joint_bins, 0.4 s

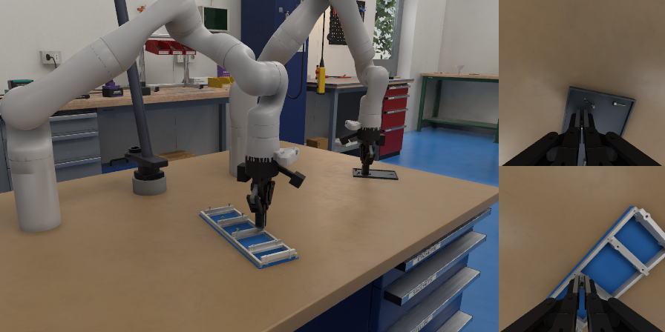R joints 73 60 59 87 -54 65 -155, 458 30 48, -1 0 -100, 46 -89 0, 6. L joints -39 39 13 112 -16 30 16, 340 641 28, 0 0 -100, -73 68 0, 2. Camera 1093 -584 408, -71 65 -26, 67 74 1

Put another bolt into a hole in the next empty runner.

128 128 128 128 128 128 128 62 128 128 128 128 128 128 128 0
